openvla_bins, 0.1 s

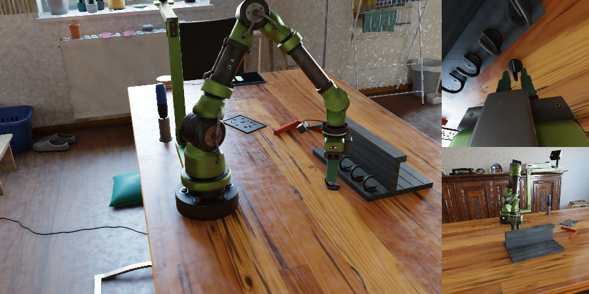R 309 77 1294, 4 90 44, -21 44 -87, 24. Camera 1447, -4 -90 -44

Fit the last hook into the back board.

128 128 128 128 128 128 8
